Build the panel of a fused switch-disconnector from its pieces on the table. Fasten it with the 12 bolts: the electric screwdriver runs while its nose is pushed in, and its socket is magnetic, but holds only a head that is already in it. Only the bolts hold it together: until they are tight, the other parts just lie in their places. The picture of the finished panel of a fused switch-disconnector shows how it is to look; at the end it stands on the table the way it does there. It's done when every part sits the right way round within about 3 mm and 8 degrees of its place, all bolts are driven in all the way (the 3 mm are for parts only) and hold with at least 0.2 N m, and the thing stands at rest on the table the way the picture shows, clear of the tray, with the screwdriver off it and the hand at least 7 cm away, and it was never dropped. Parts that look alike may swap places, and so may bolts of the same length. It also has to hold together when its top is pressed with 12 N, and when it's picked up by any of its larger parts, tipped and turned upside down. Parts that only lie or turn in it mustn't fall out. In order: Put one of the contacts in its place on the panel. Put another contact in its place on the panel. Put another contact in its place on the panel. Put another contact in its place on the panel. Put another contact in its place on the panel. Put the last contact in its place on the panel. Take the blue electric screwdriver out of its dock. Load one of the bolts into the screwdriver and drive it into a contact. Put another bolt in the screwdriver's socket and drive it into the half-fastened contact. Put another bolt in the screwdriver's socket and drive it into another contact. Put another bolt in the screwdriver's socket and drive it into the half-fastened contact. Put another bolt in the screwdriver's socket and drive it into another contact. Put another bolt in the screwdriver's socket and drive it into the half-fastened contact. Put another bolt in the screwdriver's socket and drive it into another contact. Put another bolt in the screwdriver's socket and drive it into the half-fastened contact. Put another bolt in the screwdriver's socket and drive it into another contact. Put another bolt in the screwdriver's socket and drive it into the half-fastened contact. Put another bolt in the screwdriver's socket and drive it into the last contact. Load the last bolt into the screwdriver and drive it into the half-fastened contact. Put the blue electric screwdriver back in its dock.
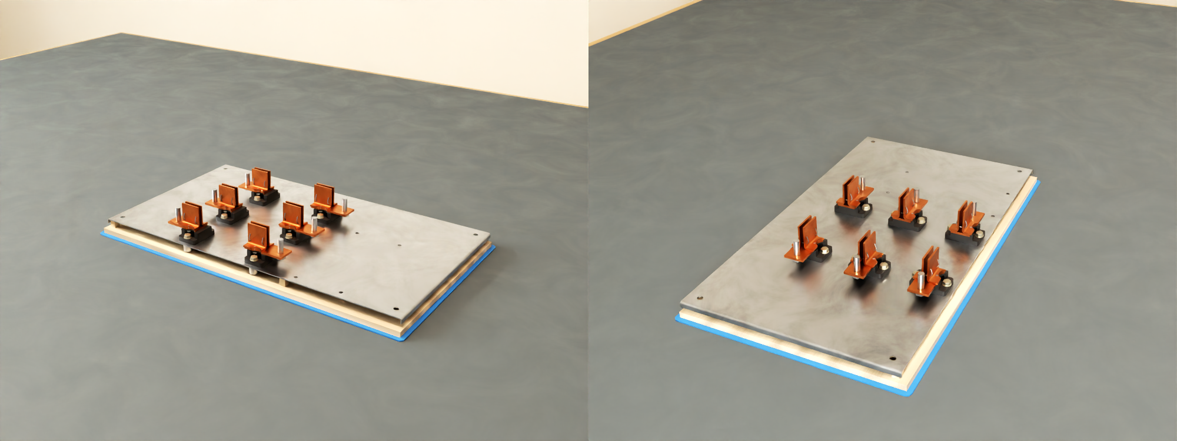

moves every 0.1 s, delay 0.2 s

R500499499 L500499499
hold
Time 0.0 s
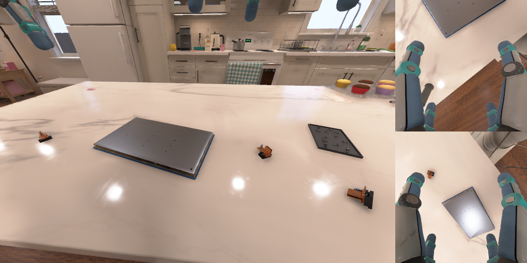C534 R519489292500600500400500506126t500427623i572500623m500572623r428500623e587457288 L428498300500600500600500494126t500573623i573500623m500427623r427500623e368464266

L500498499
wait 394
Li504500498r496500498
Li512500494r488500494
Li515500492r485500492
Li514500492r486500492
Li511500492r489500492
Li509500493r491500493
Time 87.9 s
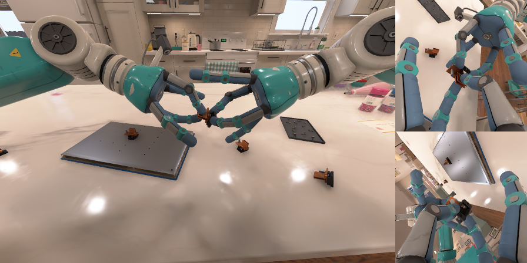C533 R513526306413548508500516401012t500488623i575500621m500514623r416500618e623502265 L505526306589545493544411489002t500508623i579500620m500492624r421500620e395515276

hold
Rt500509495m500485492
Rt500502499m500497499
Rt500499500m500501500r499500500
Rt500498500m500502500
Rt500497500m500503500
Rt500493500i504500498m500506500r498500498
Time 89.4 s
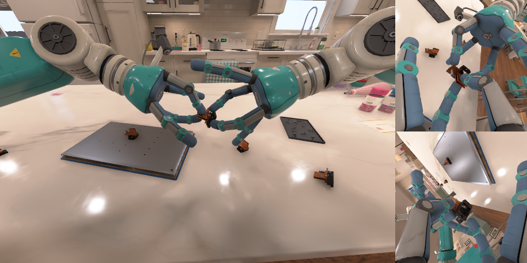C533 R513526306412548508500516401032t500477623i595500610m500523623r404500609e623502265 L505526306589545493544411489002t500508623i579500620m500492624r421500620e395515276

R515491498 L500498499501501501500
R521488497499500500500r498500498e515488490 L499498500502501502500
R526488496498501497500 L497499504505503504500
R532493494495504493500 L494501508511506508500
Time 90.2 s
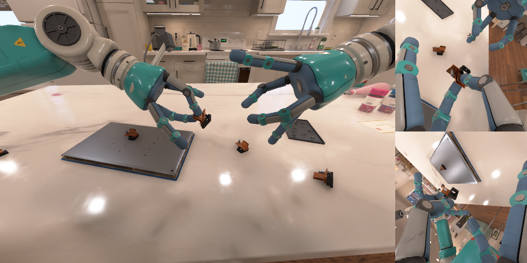C534 R527524304420560509493506400032t500477623i596500609m500523623r406500611e631490258 L496530311580560494555423466002t500508623i579500620m500492624r421500620e390508283

R541512489487516479500 L482505522524525525500
R542513488488518478500 L483505522521527525500
R542514488490519478500 L483505522518528524500
R542514489491520479500 L484505522515528524500
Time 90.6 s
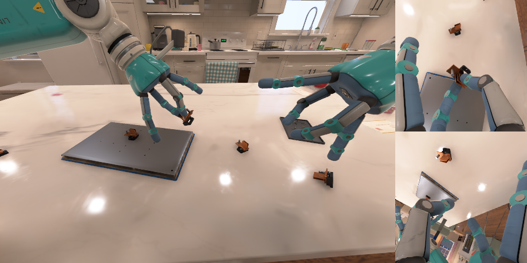C533 R551530298445583511469492405032t500477623i596500609m500523623r406500611e642478252 L493532320552585497555464425002t500508623i579500620m500492624r421500620e401494292

R539513490493519480500 L484505521512529524500
R534515492495517482500 L484505521510530525500
R526517494496514486500 L484506521507530525500
R516518496497509491500e498503503 L485508520504529524500
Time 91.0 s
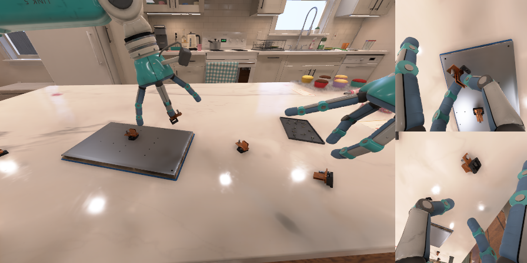C534 R566539295479597512439496421032t500477623i596500609m500523623r406500611e638475251 L478537332514599502519499402001t500508623i579500620m500492624r421500620e406485300

R507516498499504495500 L487511516502524520500
R501512500 L491513511501517514500
R499508499 L495513505500509508500
L499510501500504503500
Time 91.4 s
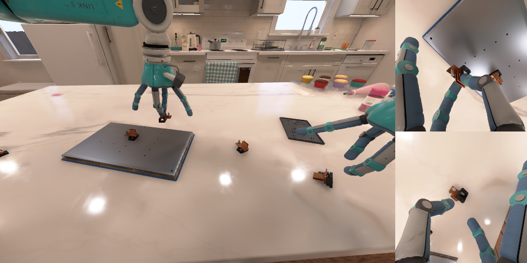C534 R571547293488599511432500426032t500477623i596500609m500523623r406500611e637478251 L472543339486599506482503402001t500508623i579500620m500492624r421500620e416481302

R499499499 L500507500
L500503499
hold
hold
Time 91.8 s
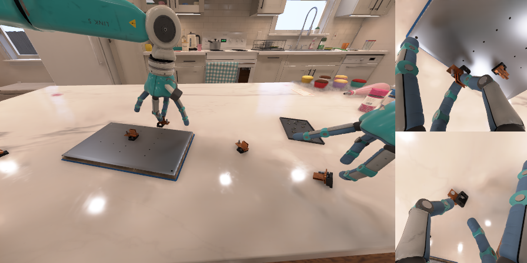C534 R570548293488599511432500426032t500477623i596500609m500523623r406500611e637478251 L472546340483598506479503402001t500508623i579500620m500492624r421500620e418483302

hold
hold
hold
hold
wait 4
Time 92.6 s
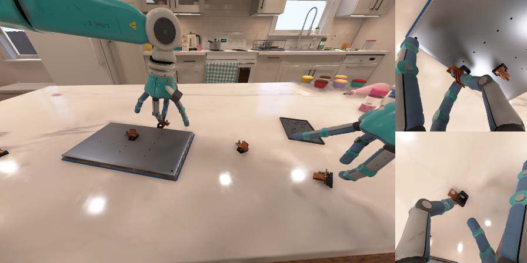C534 R570548293488599511432500426032t500477623i596500609m500523623r406500611e637478251 L472546339484598506479503402001t500508623i579500620m500492624r421500620e417483302

hold
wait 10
L500500499
L501504499501500499500
L501508499
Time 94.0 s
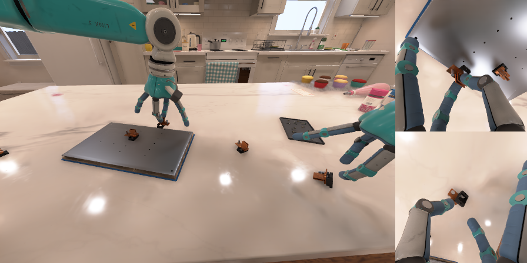C534 R570548293488599511432500426032t500477623i596500609m500523623r406500611e637478251 L472547339484598506479503402001t500508623i579500620m500492624r421500620e417483302

L501510499500499499500
L500508500500499499500
L500504500
L500501500
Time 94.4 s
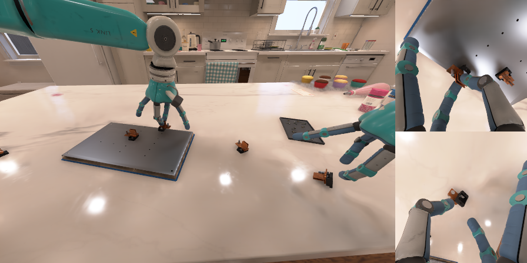C534 R570548293488599511432500426032t500477623i596500609m500523623r406500611e637478251 L472551339485599506480503402001t500508623i579500620m500492624r421500620e418485302

L500500499
hold
hold
L500499499
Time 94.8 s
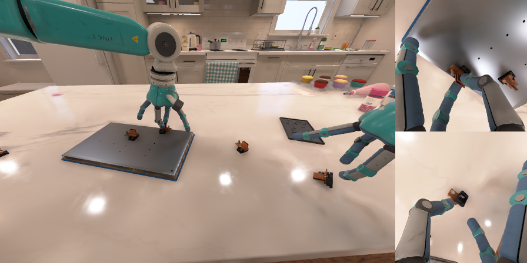C534 R570548293488599511432500426032t500477623i596500609m500523623r406500611e637478251 L472552340485599507480504402001t500508623i579500620m500492624r421500620e418486302

hold
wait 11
L500498499
L500497499
L499497499
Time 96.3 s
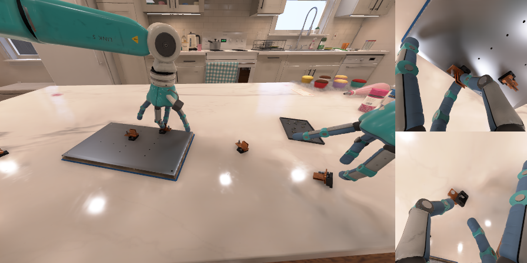C534 R570548293488599511432500426032t500477623i596500609m500523623r406500611e637478251 L472552339485599507480504402001t500507623i579500620m500492624r421500620e418486302

hold
hold
L500498500
L500499500
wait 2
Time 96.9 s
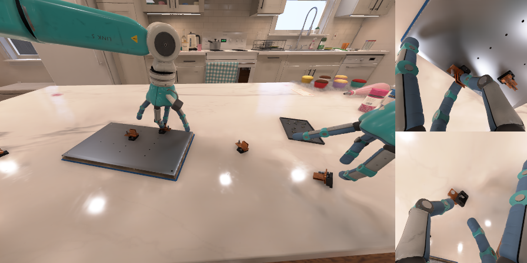C534 R570548293488599511432500426032t500477623i596500609m500523623r406500611e637478251 L472552340485599507480504402001t500508623i579500620m500492624r421500620e418485302

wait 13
Lt500495497m500509495
Lt500498499m500504498
Lt500501500m500499500
Lt500502500m500498500
Lt500503500m500497500
Lt500504500m500496500
Lt500508500i507500496m500491500r493500496
Li511500493r490500494
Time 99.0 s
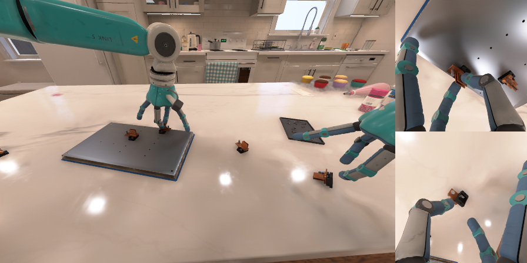C534 R570548293488599511432500426032t500477623i596500609m500523623r406500611e637478251 L472552340485599507480504402007t500510623i579500620m500490624r421500620e418486302

Li511500493m500495500r489500493
Li510500492r491500494
Li507500494m500499499r493500495
Li505500496m500500499r494500496
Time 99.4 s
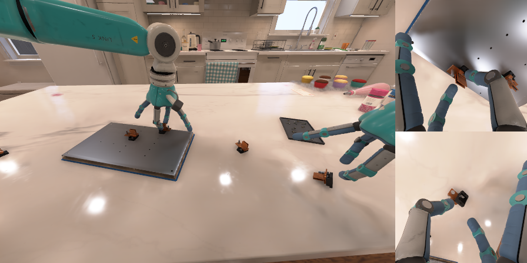C534 R570548293488599511432500426032t500477623i596500609m500523623r406500611e637478251 L472552340485599507480504402021t500518623i589500614m500482624r411500614e418486302

Lr496500497
Li502500499
hold
L500495500
L500492500
